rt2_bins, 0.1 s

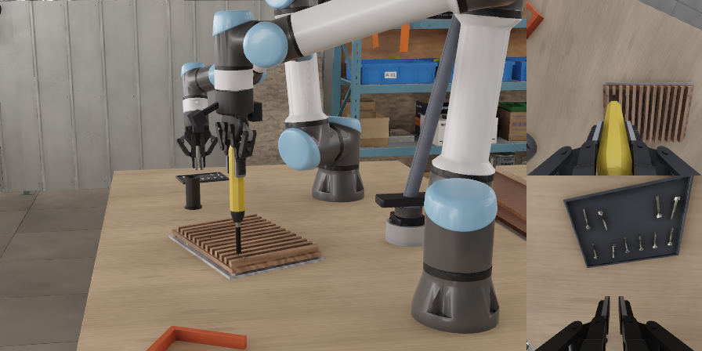R 445 -610 74, -1 30 -95, -100 -5 0, 12. L 413 136 227, -1 -1 -100, 36 -93 1, 29. Camera 569 1569 539, -14 -96 -23, -99 15 0

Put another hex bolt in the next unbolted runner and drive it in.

0 128 128 128 128 128 128 219 128 128 128 128 128 128 197
